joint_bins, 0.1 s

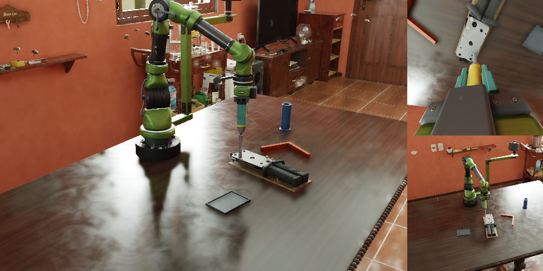R joints 37 3 51 118 -22 69 -28, 316 73 175, 1 0 -100, 43 -90 1, 31. Camera 1021 -1156 658, -54 76 -36, 82 58 1

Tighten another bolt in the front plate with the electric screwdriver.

128 128 128 128 128 128 128 56
